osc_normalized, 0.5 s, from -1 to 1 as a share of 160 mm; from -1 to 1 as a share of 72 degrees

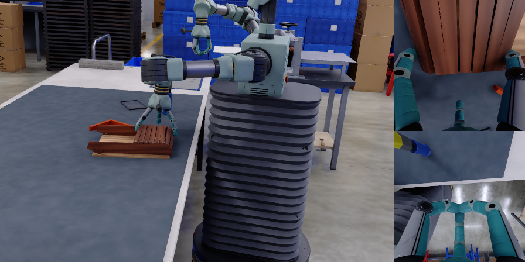R 371 -347 271, 0 0 -100, -42 -91 0, 0, tips 0 -7 132, 6 3 132, -5 4 132. L 422 160 40, 8 3 -100, 71 70 8, 142, tips 0 88 143, 77 -44 143, -77 -44 143. Base. Camera -126 1845 652, 21 -92 -33, -97 -24 5

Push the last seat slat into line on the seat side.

[0.000, 0.000, 0.000, 0.000, 0.000, 0.000, 1.00, 0.000, 0.000, 0.000, 0.000, 0.000, 0.000, 0.000, 0.000, 0.000, 0.002, 0.001, -0.001, 0.000, 0.000, 0.000, -1.00, 0.000, 0.016, -0.002, 0.038, -0.025, -0.010, -0.003, -0.005, -0.001, 0.000, 0.000, 0.000]
